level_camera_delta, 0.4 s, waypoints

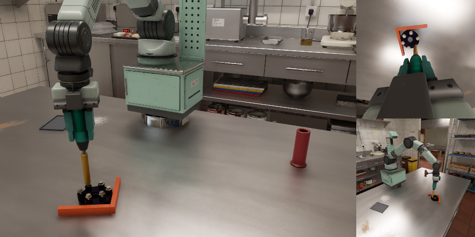R -229 305 682, 0 100 1, -99 0 -15, 33. Camera 480, 0 36 93, 100 0 0

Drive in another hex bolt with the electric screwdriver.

R499503501500500500467
